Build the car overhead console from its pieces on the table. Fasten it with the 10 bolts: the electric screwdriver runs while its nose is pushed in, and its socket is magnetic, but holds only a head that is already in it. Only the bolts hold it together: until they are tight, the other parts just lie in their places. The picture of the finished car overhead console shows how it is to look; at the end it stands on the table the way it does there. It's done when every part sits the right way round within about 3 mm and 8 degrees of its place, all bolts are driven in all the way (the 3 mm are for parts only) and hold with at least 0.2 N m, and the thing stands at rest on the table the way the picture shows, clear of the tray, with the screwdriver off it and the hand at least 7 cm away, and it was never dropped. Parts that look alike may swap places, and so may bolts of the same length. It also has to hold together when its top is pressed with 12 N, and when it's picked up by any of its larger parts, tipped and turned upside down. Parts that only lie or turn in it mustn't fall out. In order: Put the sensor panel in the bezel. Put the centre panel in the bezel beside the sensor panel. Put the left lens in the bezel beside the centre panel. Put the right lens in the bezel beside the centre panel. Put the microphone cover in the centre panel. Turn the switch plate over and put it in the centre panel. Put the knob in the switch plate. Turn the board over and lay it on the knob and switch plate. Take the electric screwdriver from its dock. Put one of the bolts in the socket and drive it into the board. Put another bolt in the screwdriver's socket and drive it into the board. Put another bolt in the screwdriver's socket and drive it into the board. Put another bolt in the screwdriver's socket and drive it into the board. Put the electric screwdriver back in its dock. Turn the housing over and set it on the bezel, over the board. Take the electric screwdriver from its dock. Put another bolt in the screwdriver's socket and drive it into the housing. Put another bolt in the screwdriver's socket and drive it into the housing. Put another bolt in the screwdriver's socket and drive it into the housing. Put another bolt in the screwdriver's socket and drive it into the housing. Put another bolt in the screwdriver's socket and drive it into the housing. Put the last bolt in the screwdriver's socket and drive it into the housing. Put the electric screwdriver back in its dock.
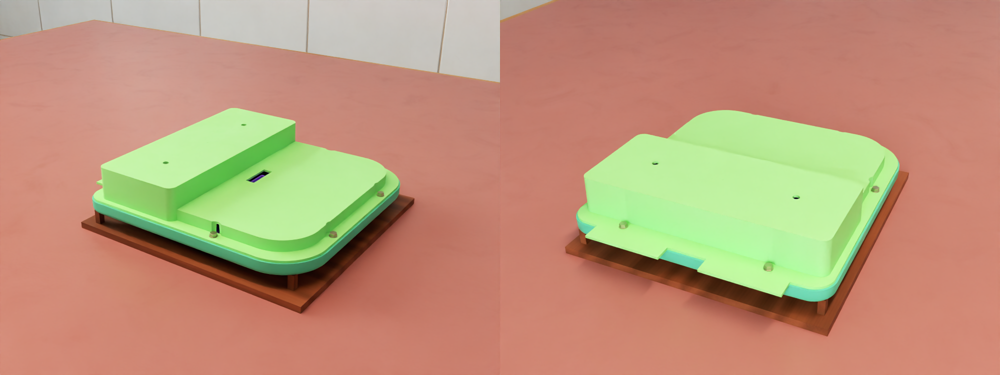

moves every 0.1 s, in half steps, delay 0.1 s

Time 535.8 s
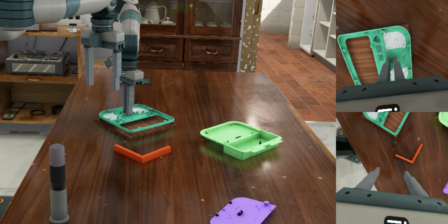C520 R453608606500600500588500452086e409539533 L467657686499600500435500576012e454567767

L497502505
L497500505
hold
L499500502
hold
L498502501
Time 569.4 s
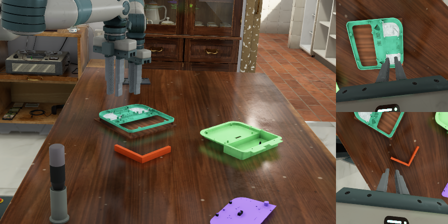C520 R464615607500600500587500451021e417542538 L472638698500600500427500569017e454554780

R601562513498504494500 L464456618500440500500
R605564512 L463456620501440502500
R608568514498504494500 L459458621501440502500
R611568517 L457454620501440502500
R609568519496504495500 L459452620500440500500e426468608
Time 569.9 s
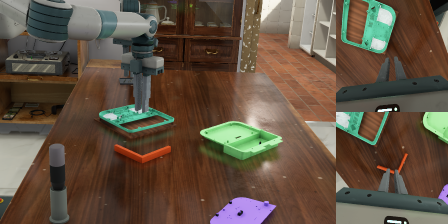C520 R486629610501600499586499449015e429548548 L465628722500600499406500533017e444549804

R610564521 L461452619500438500500
R612562521498504494500 L462452618501440502500
R611558519498504494500 L463452620501440502500
R606558516 L464450622501440502500
R588550511498502494500 L465450620501440502500
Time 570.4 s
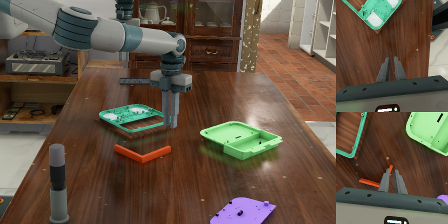C520 R509642615502600498585497447015e442556565 L457619746500600499400500490017e426542826

R567538508498502494500 L466452615501442502500
R541522505 L469460598500450500500
R519510503 L474468578502460499500
L482482549502474499500
L490490524
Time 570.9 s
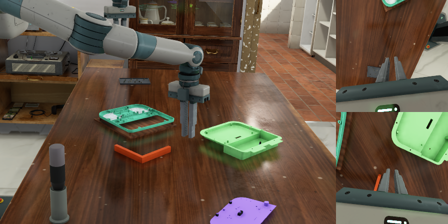C520 R522650617504600497584495446015e448561577 L450610769500600499412500453017e404538841

hold
hold
hold
hold
B500499500
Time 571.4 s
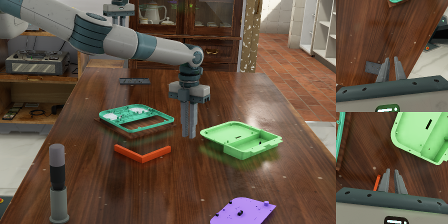C520 R523651617505600497584494446015e448561577 L449609772500600499415500448017e401538843

B502495500
B504486500
B507476500
B509467501
B512458501
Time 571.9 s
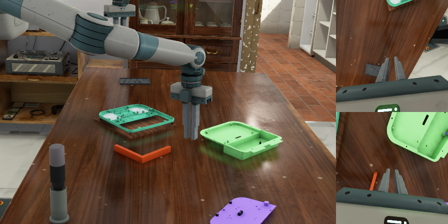C520 R525650611505600497584494446015e450561572 L451609766500600499415500448017e403538837

R499500496 B514451501
B516444501
B517439501
B518435501
B519433501
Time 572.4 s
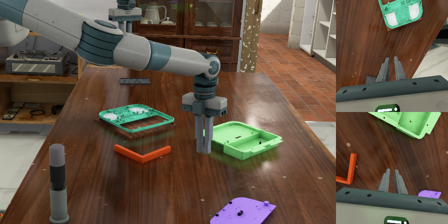C520 R534651583505600497584494446015e458561546 L460609738500600499415500447017e411538812

B519431501
B519431501
B519433501
B518436501
B517440501
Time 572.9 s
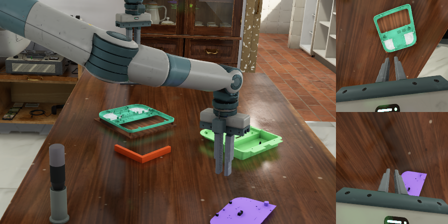C520 R545651549505600497584494446015e470561511 L471609703500600500415500447017e421538777

B516445501
B514452501
B511460501
B509469501
B506478500
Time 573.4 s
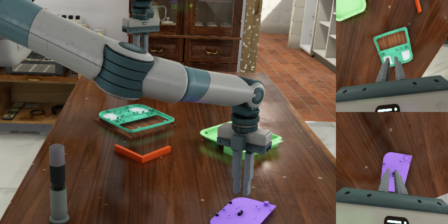C520 R554651524505600497584494447015e479561485 L479609678500600500415500447017e429538750

B503488500
hold
hold
hold
hold
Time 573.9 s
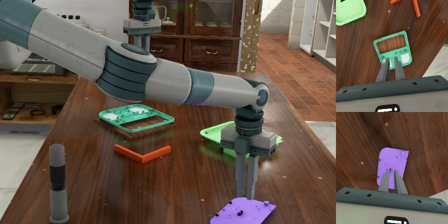C520 R555650520505600497584494447015e481561479 L480609674500600500415500447017e431538744

hold
hold
hold
hold
hold
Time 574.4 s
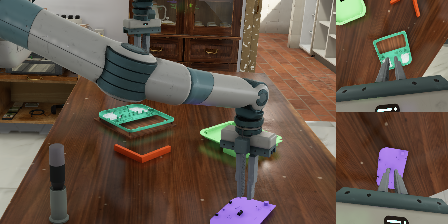C520 R555651520505600497584494447015e481561479 L480609674500600500415500447017e431538744

hold
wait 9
R498500499
R493510496
R490520493500502500500
R487526489
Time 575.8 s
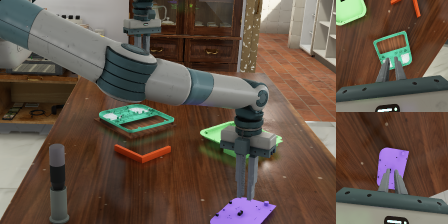C520 R555651520505600497584494447015e481561479 L480609674500600500415500447017e431538744

R487524491
R490518493
R493512496
R495506497
hold
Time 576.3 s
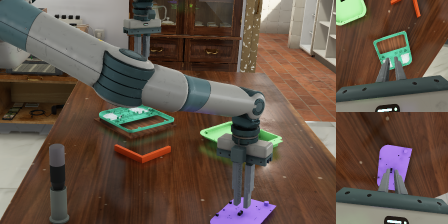C520 R553656518505600497584494446015e480564478 L480609674500600500415500447017e431538744

R495500497
hold
hold
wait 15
R498500501
R498510501
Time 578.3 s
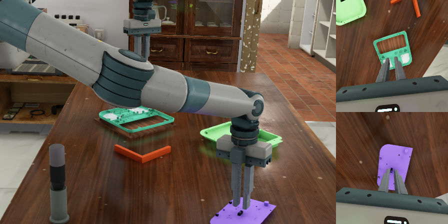C520 R552656518505600497584494446015e479564478 L480609674500600500415500447017e431538744

R498520501
R498526499498502499500
R498526499
R498518501
R498512501500500500500
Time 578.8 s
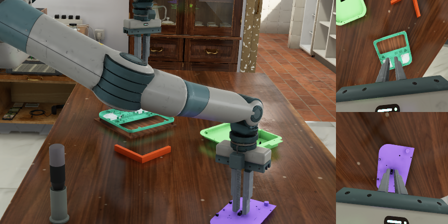C520 R553661518505600496584493445015e479566479 L480609674500600500415500447017e431538744

hold
R498502499
hold
R498498499500500500485
hold
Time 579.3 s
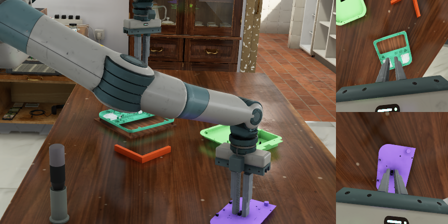C520 R553662518505600496584494446015e480567480 L480609674500600500415500447017e431538744

hold
hold
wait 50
R498494499 L500498494498498501500
R498476499 L505502480488492503500
R495454504504502499500 L513506457474484505500
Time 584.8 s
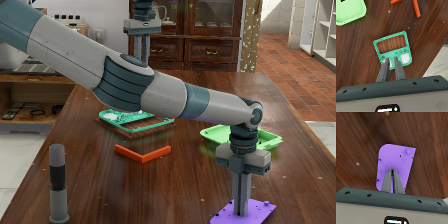C520 R552662518505600496584494446006e480567480 L480609674500600499416500446017e431538744

R486426523513508503500 L525510427455472510500
R472412549527514507500 L537512402440462515503
R458412578545524512500 L544512382426454519500
R444424599561532516500 L549512372419450521495
R437434609569536518500 L554508365415450524500e506560490
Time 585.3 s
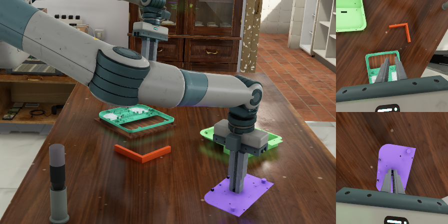C520 R548647527502599512578506438006e478562474 L486612657495593463431470434020e431542744

R434436612574538519500 L555506364415452530500
R435434616574538519500 L558506365417456536500
R433430618575538523500 L559508369416462542500
R433426616574534527500 L558508374415468546500
R432422614573530531500 L557504378414472549500
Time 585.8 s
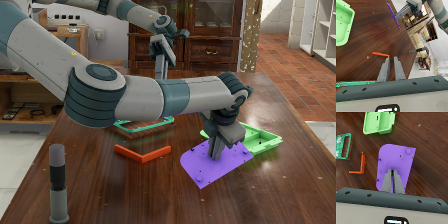C520 R535634550498581558556549433006e468568463 L498614629496555416464421450015e435558740

R434420612572526536500 L555502383418474548500
R433418610571522540500e461564501 L551498392427478543500
R433416608572518542500 L538498406445482532500
R433414604572516542500 L526498422462488521500
R434414599572514542500 L512498439
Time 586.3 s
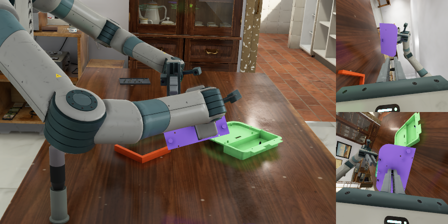C520 R521618573494543590528588460006e458580460 L509614607500506400497400494015e441586723

R440420591567514539500 L503498451
R451434578557512534500 L500498469
R465452560542510526500 L497498482
R479472535525506516500 L500498492
hold
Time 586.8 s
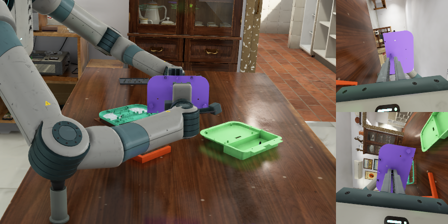C520 R511604589497503600502600497006e450597465 L510614599502500400500400500015e442593717

L499498496
L499498496
hold
hold
hold
hold
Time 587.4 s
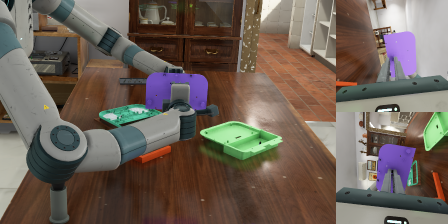C520 R510603590498500600500600500006e448599466 L511614599502500400500400500015e443593716

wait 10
L498496499
L496494485
L494492471501502502500
L493494458
L494496458
L497498468
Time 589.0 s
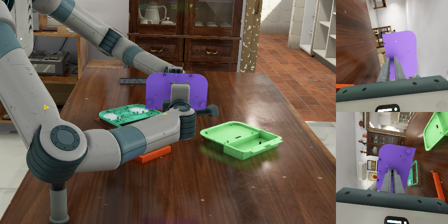C520 R510603590498500600500600500006e448599466 L510613594502500400501400500015e444593715

R498498501 L497498482
hold
L497498497
hold
L498498499500500500485
hold
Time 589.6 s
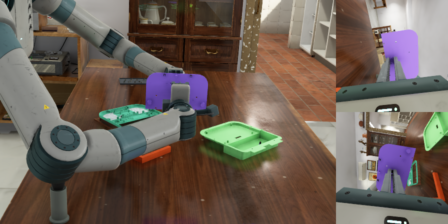C520 R510603590498500600500600500006e448599466 L510613591502500400501400500015e446594713

hold
hold
hold
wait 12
R498500501500500500514
R498500501500500500509
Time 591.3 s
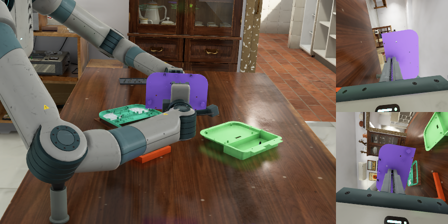C520 R510603590498499600500600501006e448599466 L510613591502500400501400500005e446594713

hold
hold
L498500501
R498496492
R499498482
R499498465
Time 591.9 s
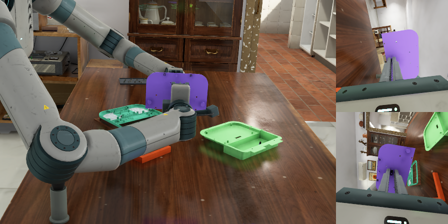C520 R510603590498499600500600501015e448599466 L510613591502500400501400500005e446594713

R499498451
R498498447
R499498451
R499500467
hold
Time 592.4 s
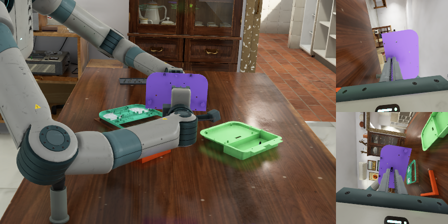C520 R510603580498500600500600500015e445598461 L510613591501500400501400500005e446594713

R498498494
hold
hold
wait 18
R498498486 L493502510506502490500
R498500469 L489510526513504480500
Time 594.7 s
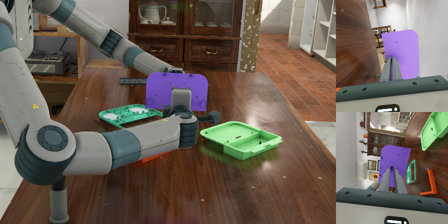C520 R510603579498499600500600501015e444597460 L510613591501500400501400500005e446594713

R497502438498500499500 L477520552526510459500
R494504412495498495500 L467530574536516442500
R485504394482494486500 L457534593547522424500
R473506387461488473500 L455538606555526414500e478406577
R461508390441484460500 L453538615558532409500
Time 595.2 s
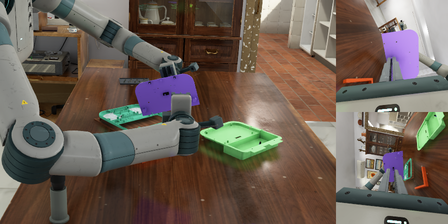C520 R510604564496505600504600495015e440593454 L504619603497523403465409479005e444586721

R451512393424478451500 L453542621558540411500
R446514395416474445500 L450540624557550415500
R445512391412470444500 L448538625559558421500
R444510389411464448500 L444536626560566425500
R444508387410458452500 L444536628561572429500
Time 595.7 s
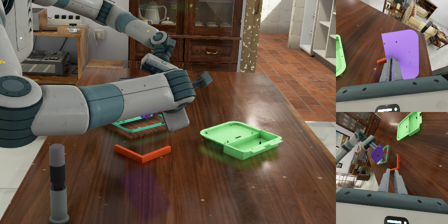C520 R500607541493558581543575450015e436568438 L494628628497563423413460471005e436567736

R444508387410450461500 L445536630559578436500
R444504387410446467500 L447534631559582444500e476452525
R447500392414448474500 L450536632560588454500
R453498399421452478500 L451538630560592462500
R462496417435460483500 L453538629560592471500
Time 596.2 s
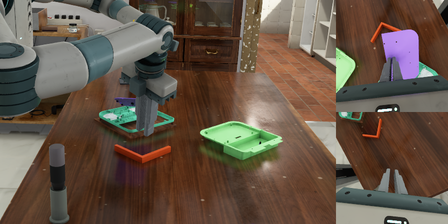C520 R489608518495596529577522440015e437554434 L483635655496591459402506521005e429556743

R472496437451468489500 L454534625558590476500
R481496462469480494500 L462534608551578482500
L470536585542562486500
R494498493494496500500 L480540553527540492500
R498500499 L489542526
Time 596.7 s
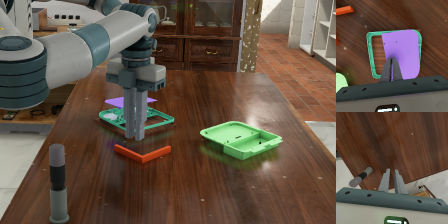C520 R484608508500600501588500452015e440551435 L475643677499600496430502572005e426553745

L494534508506508498500e509510495
L498522501
L498510499
L497504497
hold
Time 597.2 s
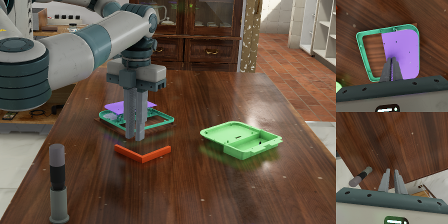C520 R485608508500600501588500452015e441552435 L474649679500600500435500576005e426555745

L496502499
hold
hold
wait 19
L499506498
L499514498
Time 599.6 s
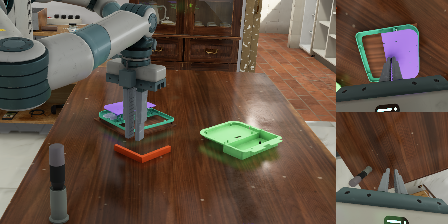C520 R485608508500600501588500452015e441552435 L474650679500600500435500576005e426555744

L499520498
L498520499
L498516499
L498510499
L499506498
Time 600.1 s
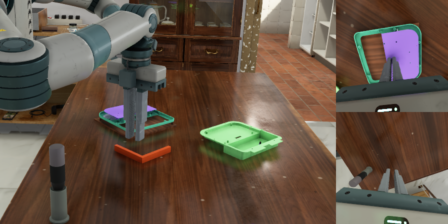C520 R485608508500600501588500452015e441552435 L474653679500600500435500576005e427557744

L499504498
hold
hold
L498500499
hold
hold
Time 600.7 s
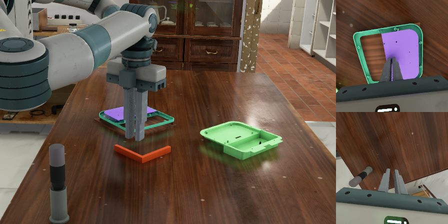C520 R485608508500600501588500452015e441552435 L474655678500600500434500576005e427558743

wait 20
L498498501
L496500501
L497502503
L496502501
L496502501
L498500499
L499500498
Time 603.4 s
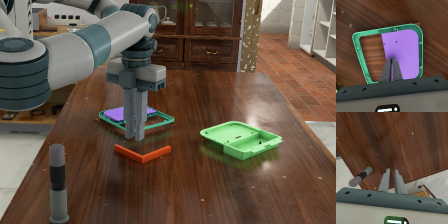C520 R485608508500600501588500452015e441552435 L474655678500600500435500576005e427558743

hold
L500500500
hold
L496500501
L498500501
hold
L501500502
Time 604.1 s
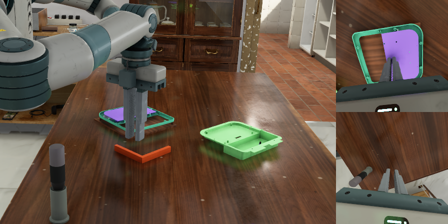C520 R485608508500600501588500452015e441552435 L474655678500600500435500576005e427558743

hold
hold
L498498501
L498498499498500499500
L498496499497500497500
hold
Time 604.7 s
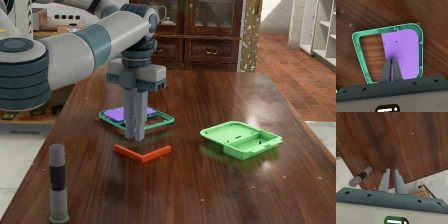C520 R485608508500600501588500452015e441552435 L474655679500600500435500576005e427558743

L498498499
hold
L498500501
L496500501
hold
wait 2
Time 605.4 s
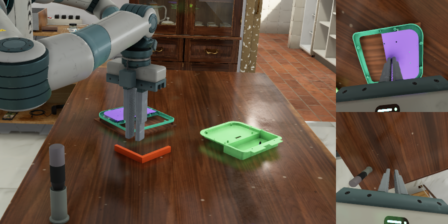C520 R485608508500600501588500452015e441552435 L474655678501600499435502576005e426558744

hold
hold
hold
hold
hold
hold
hold
hold
hold
hold
L498500501500500500500
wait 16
L500500500
hold
hold
L500498500
L498498499
hold
L498498499
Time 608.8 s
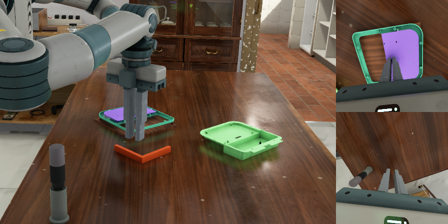C520 R485608508500600501588500452015e441552435 L474655679501600499435501576005e426558744

hold
L500500500
L498500501
hold
hold
L498500501
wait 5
L499500502
hold
L498502501
hold
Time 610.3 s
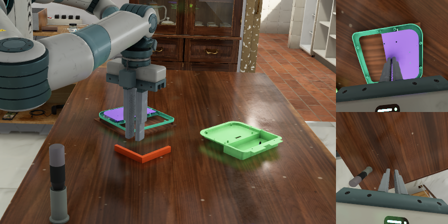C520 R484608508500600501588500452015e441552435 L474655679501600499434501576005e426558744

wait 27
L499498498
hold
hold
hold
hold
hold
L500500500
L501500502
L499500502
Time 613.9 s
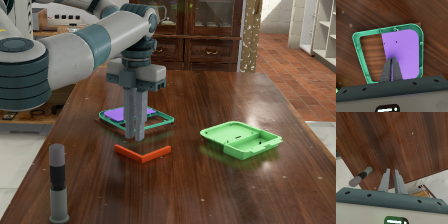C520 R485608508500600501588500452015e441552435 L474655678501600499434501576005e426558744

L496500501
L498500499
hold
hold
L498500501
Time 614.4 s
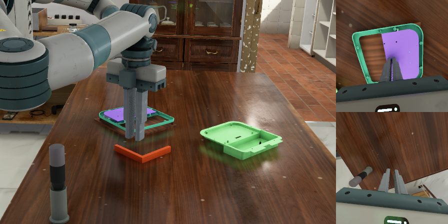C520 R485608508500600501588500452015e441552435 L474656679501600499435501576005e426558744

L496498501498500499500
hold
hold
L498498501
L498498501499500498500
